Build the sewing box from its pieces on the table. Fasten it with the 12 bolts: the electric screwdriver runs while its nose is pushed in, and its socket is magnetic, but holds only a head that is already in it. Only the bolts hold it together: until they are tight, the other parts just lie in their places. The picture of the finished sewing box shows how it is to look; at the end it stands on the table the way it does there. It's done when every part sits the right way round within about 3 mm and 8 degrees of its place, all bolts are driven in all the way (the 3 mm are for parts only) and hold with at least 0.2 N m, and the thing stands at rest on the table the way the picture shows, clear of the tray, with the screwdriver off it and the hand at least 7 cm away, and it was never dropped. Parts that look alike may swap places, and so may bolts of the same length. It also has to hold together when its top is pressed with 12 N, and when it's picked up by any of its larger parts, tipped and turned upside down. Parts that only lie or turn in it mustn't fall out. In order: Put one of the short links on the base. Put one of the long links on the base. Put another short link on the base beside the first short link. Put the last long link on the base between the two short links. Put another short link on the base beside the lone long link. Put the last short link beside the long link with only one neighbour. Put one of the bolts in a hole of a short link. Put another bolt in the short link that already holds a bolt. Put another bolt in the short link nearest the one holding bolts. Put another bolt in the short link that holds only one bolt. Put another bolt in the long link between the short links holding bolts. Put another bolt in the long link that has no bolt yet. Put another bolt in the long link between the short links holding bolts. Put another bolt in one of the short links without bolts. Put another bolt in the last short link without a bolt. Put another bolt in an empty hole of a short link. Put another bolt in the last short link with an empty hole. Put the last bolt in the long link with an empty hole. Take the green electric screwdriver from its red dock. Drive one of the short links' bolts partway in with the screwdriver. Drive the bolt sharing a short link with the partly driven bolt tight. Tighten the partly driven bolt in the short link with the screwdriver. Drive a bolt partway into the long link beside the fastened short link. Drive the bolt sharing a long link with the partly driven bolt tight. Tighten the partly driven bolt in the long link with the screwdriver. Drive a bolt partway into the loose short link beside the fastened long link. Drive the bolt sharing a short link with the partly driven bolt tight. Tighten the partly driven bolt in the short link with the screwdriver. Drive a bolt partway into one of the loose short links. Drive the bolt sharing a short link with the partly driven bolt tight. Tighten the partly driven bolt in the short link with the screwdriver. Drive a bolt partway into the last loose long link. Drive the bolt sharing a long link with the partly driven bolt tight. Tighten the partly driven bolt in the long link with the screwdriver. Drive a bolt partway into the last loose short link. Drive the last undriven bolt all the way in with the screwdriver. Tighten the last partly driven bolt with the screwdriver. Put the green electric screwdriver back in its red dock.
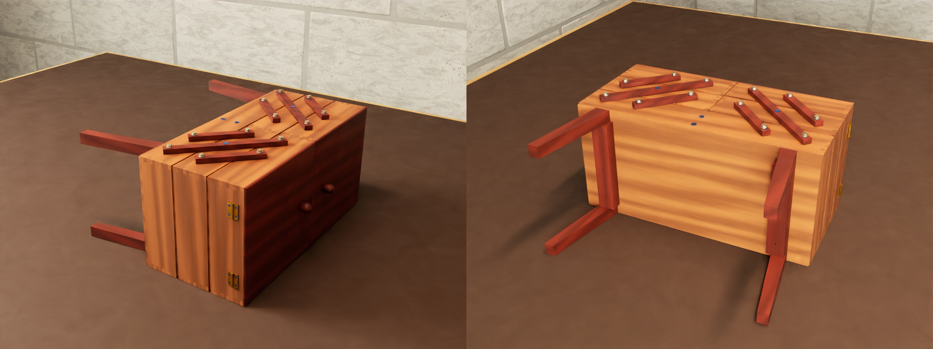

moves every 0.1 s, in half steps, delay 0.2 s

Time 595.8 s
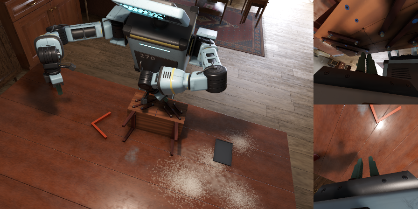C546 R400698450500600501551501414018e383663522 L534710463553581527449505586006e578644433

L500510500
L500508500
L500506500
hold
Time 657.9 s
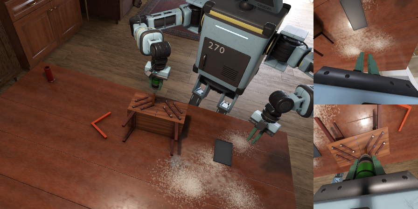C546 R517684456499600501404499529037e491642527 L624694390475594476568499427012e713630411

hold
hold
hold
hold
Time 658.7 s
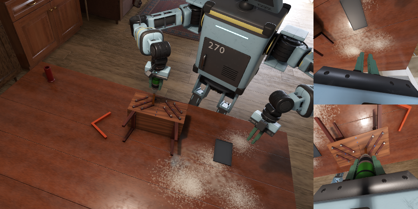C546 R517684456499600501404499529037e491641527 L624694390475594476568499427012e713630411

R498482499
R492486498
R478486491
R461488483
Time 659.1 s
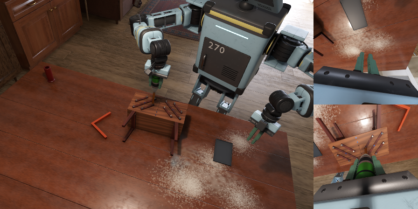C546 R516681456499600501404499529037e491640527 L624693391475594476568499427012e713630411

R448494479
R448498479
R461498485498500499500
R480498491
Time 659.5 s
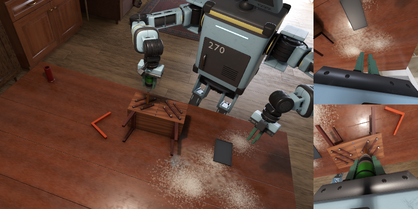C546 R507680452499600501404499529037e492639526 L624694390475594476568499427012e713630411

R492498498
hold
R500498500
hold
hold
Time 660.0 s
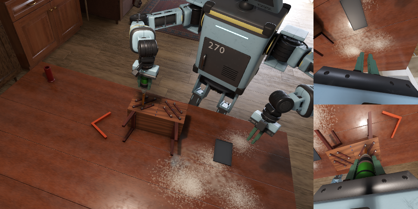C546 R503680451499600500404499529037e492638525 L624694391475594476568499427012e713630411

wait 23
R499502496
R497510489
R496512486
R499508491
R499502496
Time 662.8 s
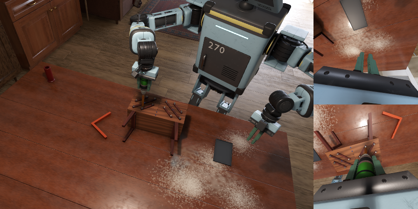C546 R503681449500600501404500529037e492639524 L624694391475594476568499427012e713630411

R500502500
R500502500
hold
hold
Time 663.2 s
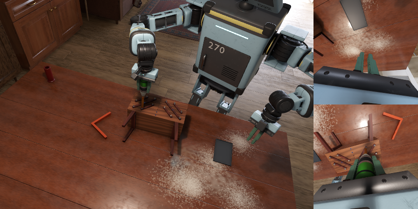C546 R502683448500600500404499529037e493639523 L624694391475594476568499427012e713630411

R500500500
hold
R500502500
R499500502500484500500
R501500504497454501500
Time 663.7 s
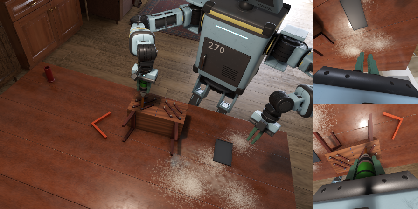C546 R502683448499600500404499529037e493640523 L624694391475594476568499427012e713630411

R500500506496434501500
R500500506495428503500
R501500504496462501500
R499498502498528499500
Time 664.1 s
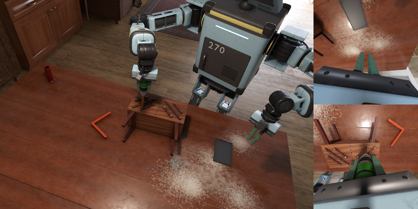C546 R502683449499600498400499500037e492640525 L624694391475594476568499427012e713630411

R499498502499576497500
R502498501499598496500
R502498501499604496500
R502498501501604496500
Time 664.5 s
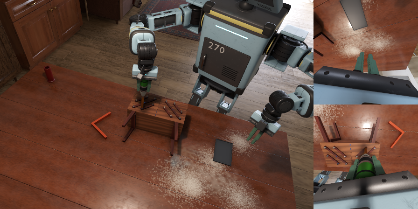C546 R502684449499600496400500510037e491640527 L624694390475594476568499427012e713630411

R501498503501582496500
R499498502501540498500
R499498502501510498500
hold
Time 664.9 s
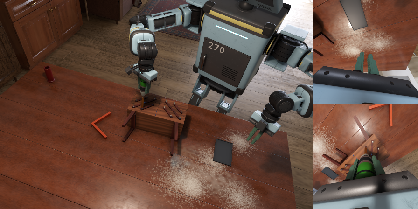C546 R503684449499600496432502573037e492642527 L624694390475594476568499427012e713630411

hold
R502498501
hold
hold
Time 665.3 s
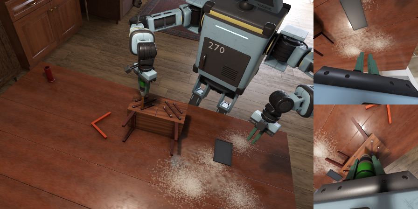C546 R502684450499600496435503576037e492642527 L624694390475594476568499427012e713630411

hold
R500498500503496499500
R501498496504488499500
R501498492506482500500
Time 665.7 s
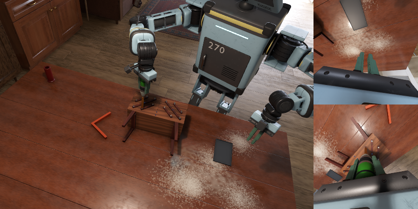C546 R503684449499600496435503576037e492642527 L624694390475594476568499427012e713630411

R501498492506478500500
R501498492504478499500
R499500496503478499500
R501500498501478498500
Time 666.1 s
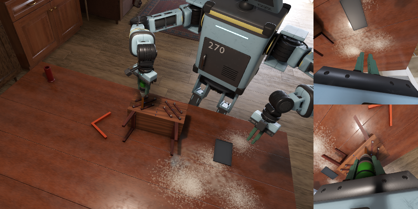C546 R502684448499600500426500567037e493641524 L624694390475594476568499427012e713630411

R504500501500478500500
R506500502500480500500
R501500504499480497500
R499500504499478497500
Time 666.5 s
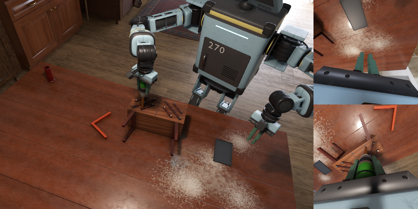C546 R502684448499600501416499554037e493641522 L624694391475594476568499427012e713630411

R498500499501478498500
R499500497502478501500
R501500498502478501500
R502500501500484500500
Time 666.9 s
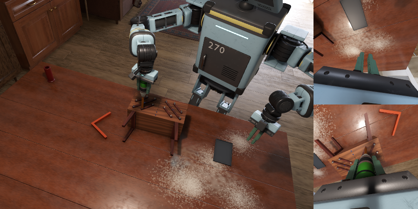C546 R502684448500600500408499540037e493641523 L624694391475594476568499427012e713630411

R500500500500492500500
hold
R500500500
hold
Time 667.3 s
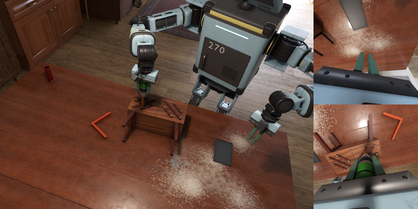C546 R502684448499600501404499529037e493640523 L624694391475594476568499427012e713630411

hold
hold
hold
hold
hold
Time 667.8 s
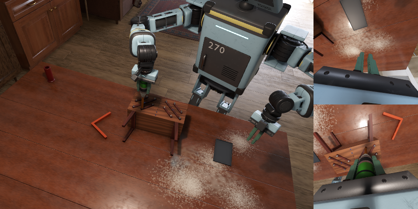C546 R502684448499600501404499529037e493640522 L624694391475594476568499427012e713630411

hold
hold
hold
hold
R499504502
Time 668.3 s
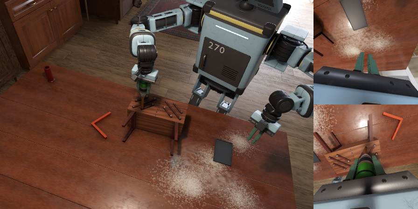C546 R502684448499600501404499529037e493640522 L624694391475594476568499427012e713630411

R499506502
R499508502
R500508500 L500500500
hold
hold
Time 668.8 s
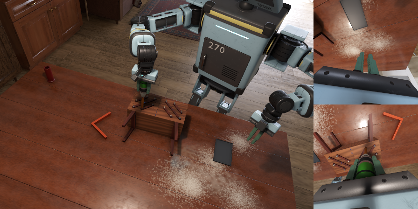C546 R502684448499600501404499529037e493640523 L624694391475594476568499427012e713630411

hold
R499506502
hold
hold
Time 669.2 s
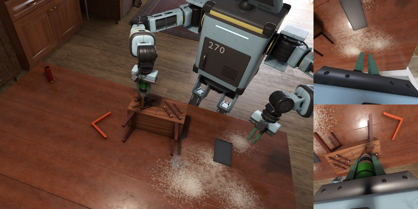C546 R502684448499600501404499529037e493641523 L624694391475594476568499427012e713630411

R500506500
hold
hold
R500506500
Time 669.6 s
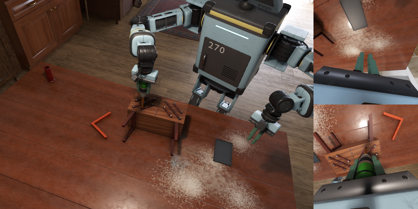C546 R502684448499600501404499529037e493641523 L624694391475594476568499427012e713630411

hold
hold
hold
R500504500
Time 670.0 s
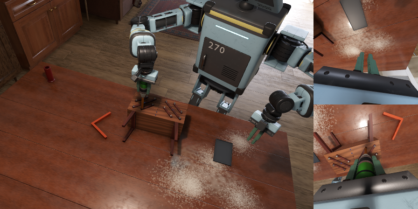C546 R502684448499600501404499529037e493641523 L624694391475594476568499427012e713630411

R500498500
R500496500
hold
hold
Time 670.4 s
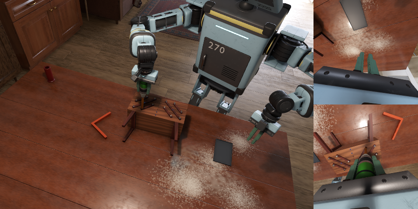C546 R502684448499600501404499529037e493640523 L624694391475594476568499427012e713630411

hold
hold
hold
hold
hold
